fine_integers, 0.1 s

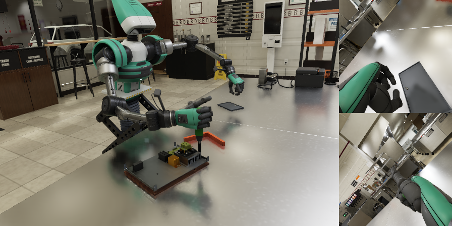R 704 -358 200, 50 87 3, 86 -50 11, 0, tips 65 95 80, 22 42 74, 5 40 74, -11 39 73, -29 45 75. L 588 308 66, 0 0 -100, -87 50 0, 4, tips 17 -34 106, 18 -61 108, 7 -43 74, -10 -40 66, -21 -39 59. Base. Camera 1034 -1159 484, -51 80 -32, 85 52 -6
70384,-35795,20048,-15227,-10038,-16831,0,6547,9513,8012,2174,4222,7439,491,4038,7368,-1148,3884,7276,-2866,4475,7498,58832,30758,6637,-15688,27186,-49,354,1728,-3359,10612,1828,-6082,10794,663,-4344,7403,-964,-4046,6603,-2141,-3944,5910,0,0,0

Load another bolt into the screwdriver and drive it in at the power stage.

70445,-35676,19309,-15218,-9934,-16811,0,6447,9523,8043,2200,4358,7091,489,4211,6946,-1172,3995,6965,-2879,4479,7404,58891,30720,6615,-15690,27185,-23,312,1738,-3389,10615,1749,-6069,10789,660,-4335,7401,-960,-4022,6526,-2139,-3981,5874,0,-17,-2
